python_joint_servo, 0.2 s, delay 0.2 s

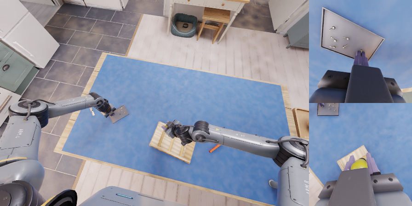R joints 63 38 -110 114 -26 -36 82, 365 -34 175, 28 42 -86, 84 -54 1, 36. L joints 53 49 -106 72 -41 -12 -9, 400 402 16, 2 3 -100, -86 51 0, 2. Torso joints 745. Base. Camera 215 12 933, 35 8 -93, 21 -98 0
right.servo_j([1.095, 0.669, -1.911, 1.994, -0.461, -0.625, 1.434])
right.gripper.move(0.036)
left.servo_j([0.932, 0.862, -1.850, 1.259, -0.714, -0.202, -0.161])
left.gripper.move(0.002)
torso.move(0.745)
base.move(0.000, 0.000, 0.000)

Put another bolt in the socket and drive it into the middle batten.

right.servo_j([1.089, 0.669, -1.917, 1.988, -0.446, -0.628, 1.421])
right.gripper.move(0.000)
left.servo_j([0.963, 0.931, -1.821, 1.393, -0.757, -0.253, -0.099])
left.gripper.move(0.000)
